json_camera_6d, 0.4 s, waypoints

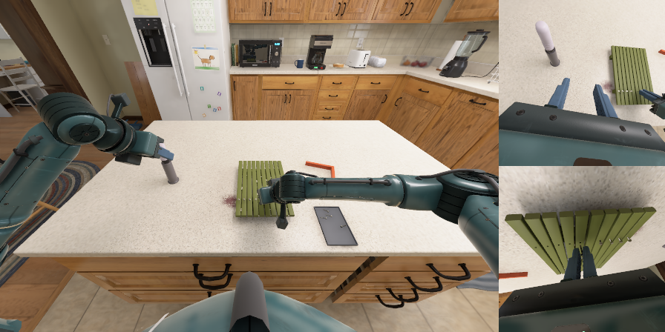R 67 110 595, -18 27 94, -97 14 -22, 6. L -246 -30 458, 11 20 97, 98 11 -13, 45. Base. Head 0 39. Camera 526, 0 -78 -63
{"right": {"position": [0.067, 0.110, 0.595], "rotation": [0.190, 0.952, -0.241, -0.965, 0.136, -0.223], "gripper": 0.006}, "left": {"position": [-0.246, -0.030, 0.458], "rotation": [0.137, -0.974, 0.181, 0.985, 0.113, -0.133], "gripper": 0.045}, "base": [0.000, 0.000, 0.000], "head": [0.001, 0.679]}

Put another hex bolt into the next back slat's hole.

{"right": {"position": [0.066, 0.113, 0.597], "rotation": [0.189, 0.952, -0.240, -0.965, 0.135, -0.224], "gripper": 0.005}, "left": {"position": [-0.245, -0.030, 0.458], "rotation": [0.137, -0.974, 0.181, 0.985, 0.113, -0.133], "gripper": 0.045}, "base": [0.000, 0.000, 0.000], "head": [-0.001, 0.679]}
